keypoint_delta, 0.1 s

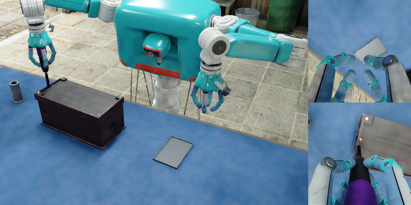R -415 581 1121, 1 100 -2, 49 -3 -87, 22, tips 0 -18 122, 17 0 122, 0 18 122, -17 0 122. L 164 584 839, 0 100 0, -38 0 -92, 24, tips 0 19 123, 19 0 123, 0 -19 123, -19 0 123. Base. Camera 837, 0 56 83, 100 0 0

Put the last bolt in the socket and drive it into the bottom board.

R499506500508500488494502514t499523486i469498478m495467476r533498476 L499500499499500497503500505t500500500i500500500m500500500r500500500 B500500500
